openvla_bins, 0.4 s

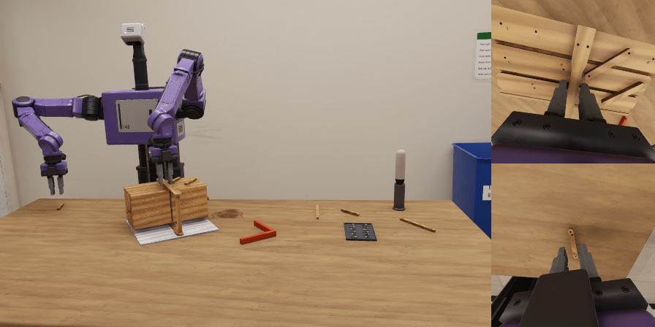R -788 117 1885, 4 98 21, -99 7 -14, 24. L -290 59 1632, 4 98 21, 90 -13 41, 24. Base. Camera 1324, -4 -98 -21

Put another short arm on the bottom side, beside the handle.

128 128 128 128 128 128 65 127 116 126 128 128 128 65 128 128 128
